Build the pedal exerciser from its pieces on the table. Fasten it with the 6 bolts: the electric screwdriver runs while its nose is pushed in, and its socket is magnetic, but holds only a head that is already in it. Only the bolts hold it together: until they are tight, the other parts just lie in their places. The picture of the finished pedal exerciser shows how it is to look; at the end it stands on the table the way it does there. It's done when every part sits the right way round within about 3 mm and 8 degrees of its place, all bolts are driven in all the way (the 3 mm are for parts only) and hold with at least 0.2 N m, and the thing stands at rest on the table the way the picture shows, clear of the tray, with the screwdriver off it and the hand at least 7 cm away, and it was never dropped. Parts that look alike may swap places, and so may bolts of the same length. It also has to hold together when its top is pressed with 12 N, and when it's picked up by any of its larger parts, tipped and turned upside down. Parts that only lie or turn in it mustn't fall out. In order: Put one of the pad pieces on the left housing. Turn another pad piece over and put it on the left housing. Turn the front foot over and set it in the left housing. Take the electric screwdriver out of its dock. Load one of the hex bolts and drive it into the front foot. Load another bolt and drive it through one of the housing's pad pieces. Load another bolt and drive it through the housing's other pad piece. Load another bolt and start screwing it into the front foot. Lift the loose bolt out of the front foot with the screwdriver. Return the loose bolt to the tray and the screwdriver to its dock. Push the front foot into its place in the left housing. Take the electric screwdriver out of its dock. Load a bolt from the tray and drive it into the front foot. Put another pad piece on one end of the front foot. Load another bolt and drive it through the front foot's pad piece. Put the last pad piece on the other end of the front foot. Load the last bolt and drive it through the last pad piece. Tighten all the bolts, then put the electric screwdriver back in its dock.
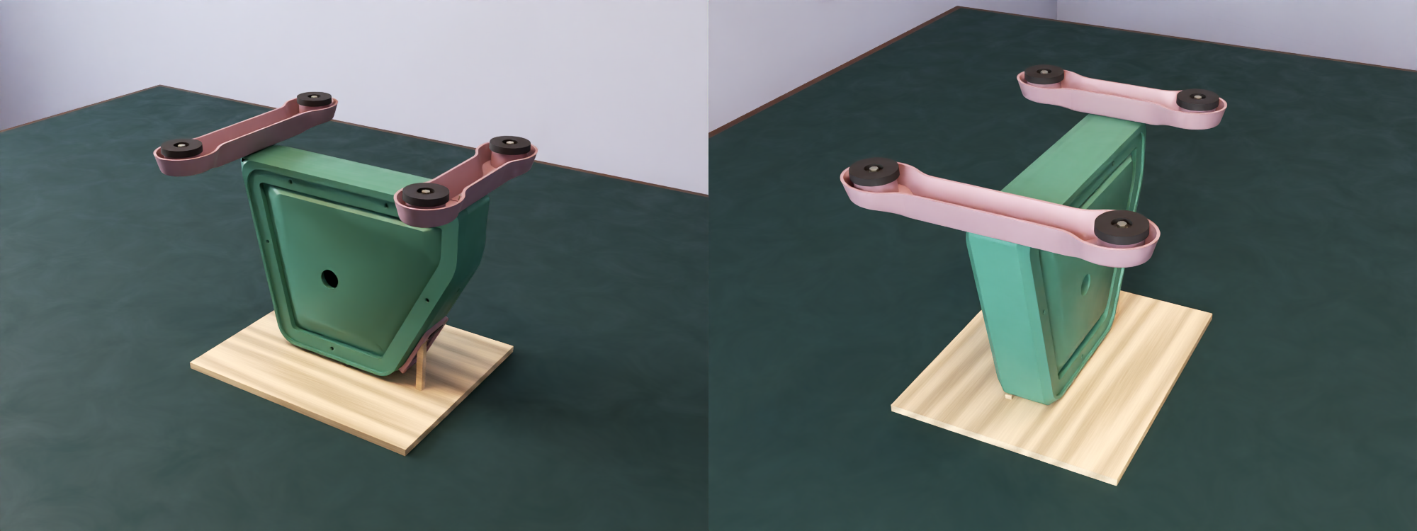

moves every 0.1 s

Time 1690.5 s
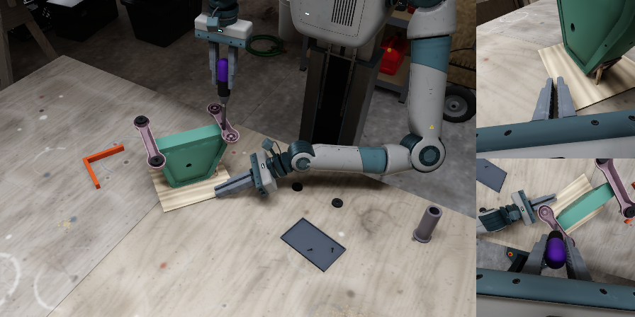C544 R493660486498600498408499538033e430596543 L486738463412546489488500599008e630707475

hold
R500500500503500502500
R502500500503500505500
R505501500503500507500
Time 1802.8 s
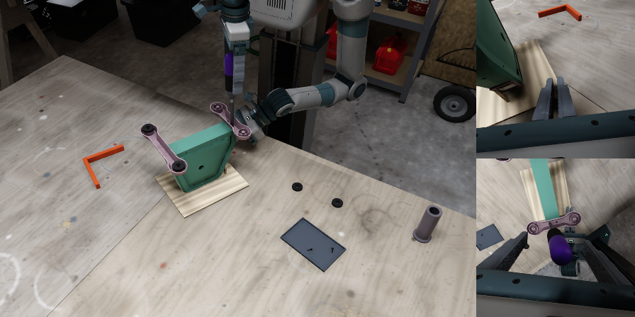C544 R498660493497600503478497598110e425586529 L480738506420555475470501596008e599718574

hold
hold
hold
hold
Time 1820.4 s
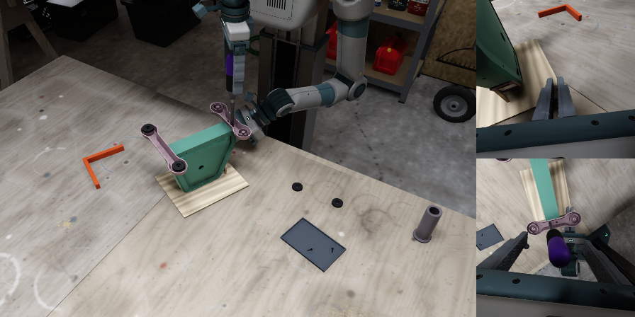C544 R498660493497600503478497598110e425586529 L480738506420555475470501596008e599718574

hold
hold
hold
hold
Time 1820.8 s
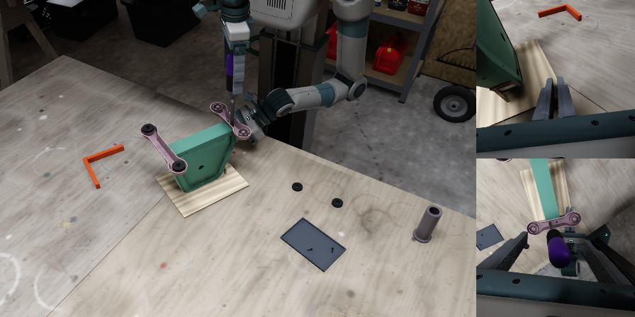C544 R498660493497600503478497598110e425586529 L480738506420555475470501596008e599718574

hold
hold
hold
hold
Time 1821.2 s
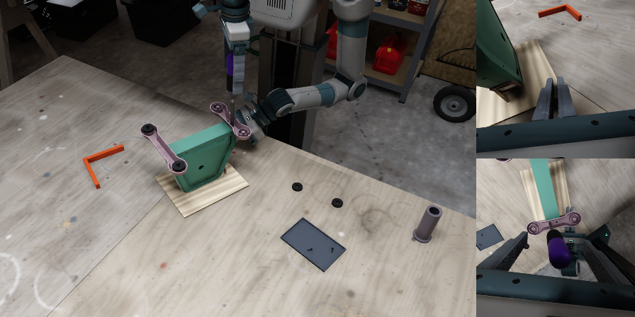C544 R498660493497600503478497598110e425586529 L480738506420555475470501596008e599718574

hold
hold
hold
R500500499499501500490
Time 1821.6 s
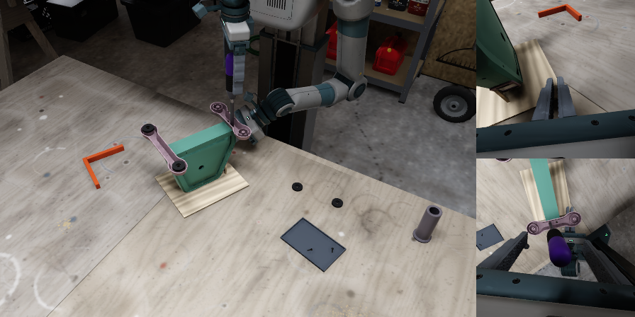C544 R498660493497600503478497598110e425586529 L480738506420555475470501596008e599718574

R500501499499504500500
R500501499497509500500
R499501499496515499500
R499501500494521499500e496489507
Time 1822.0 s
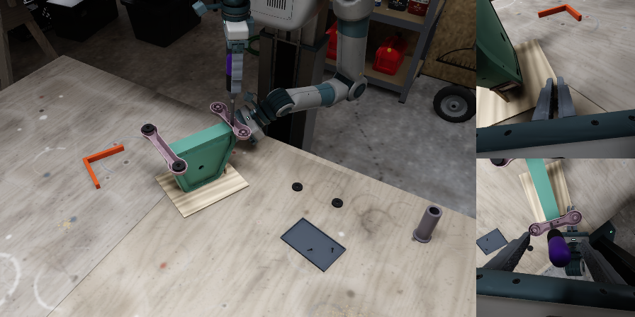C544 R499660493498600500488500599100e424585529 L480738506420555475470500596008e599718574

R499500500493525499500
R500500500493525499500
R500500499494521499500
R499501499496514498500
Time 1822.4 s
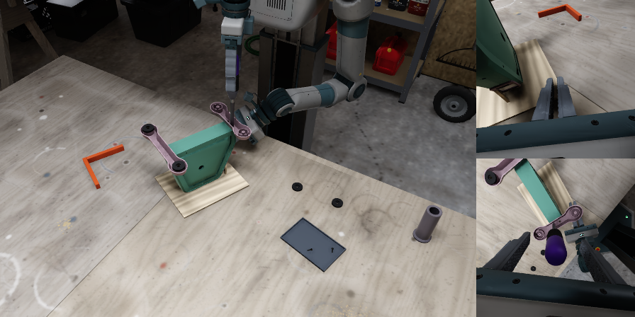C544 R499660493498600493514507599100e424582531 L480738506420555475470501596008e599719574

R499501499498508499500
hold
hold
hold
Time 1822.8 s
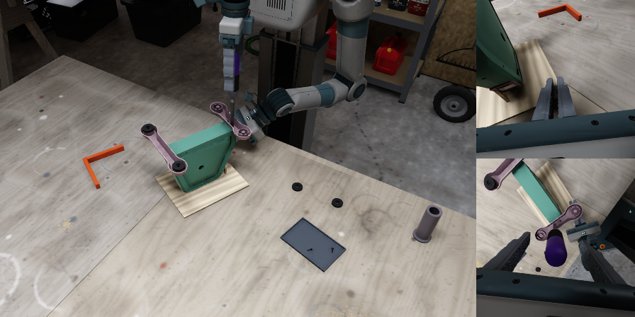C544 R499660493498600492519508598100e423581532 L480738506420555475470501596008e599719574

hold
hold
hold
hold
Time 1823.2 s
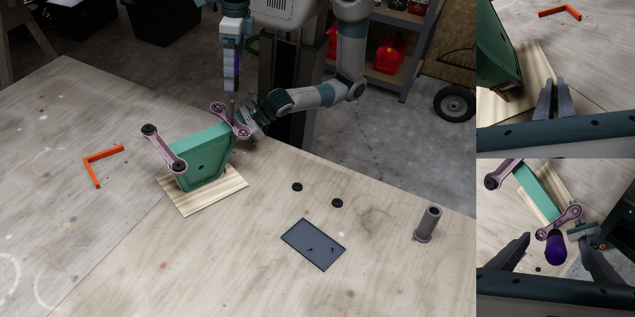C544 R499660493498600492519508598100e423581532 L480738506420555475470501596008e599719574

hold
hold
hold
hold
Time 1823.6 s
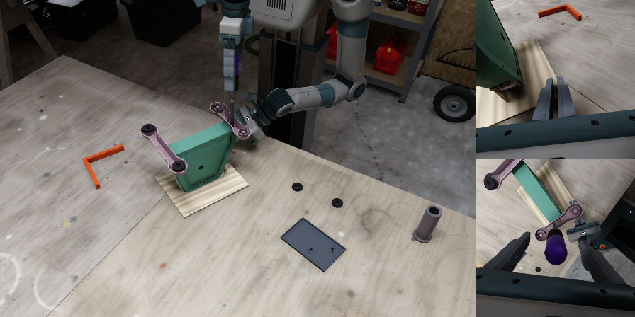C544 R499660493498600492519508598100e423581532 L480738506420555475470501596008e599719574

hold
hold
hold
hold
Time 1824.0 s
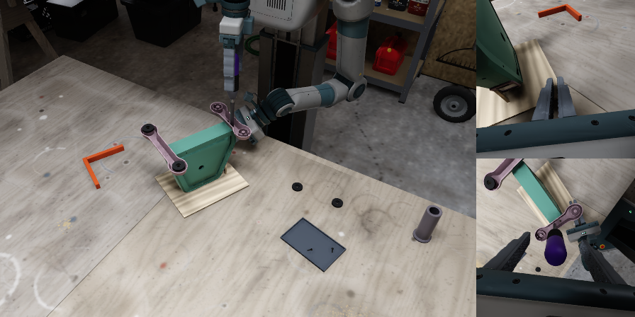C544 R499660493498600492519508598100e423581532 L480738506420555475470501596008e599719574

hold
hold
hold
hold
